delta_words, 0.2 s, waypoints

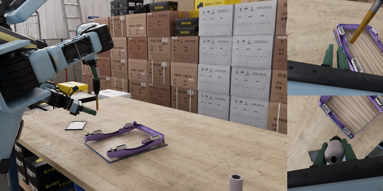R -237 204 1349, 21 98 1, 5 0 -100, 35. L -267 392 1375, 87 44 21, 24 -1 -97, 11. Base. Camera 514, 0 22 98, 100 2 0

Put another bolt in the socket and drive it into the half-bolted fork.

R left 14 down 18 near 31 ccw 11 close 35 L left 29 down 8 away 29 tipnear 3 ccw 2 tipleft 9 B500500500
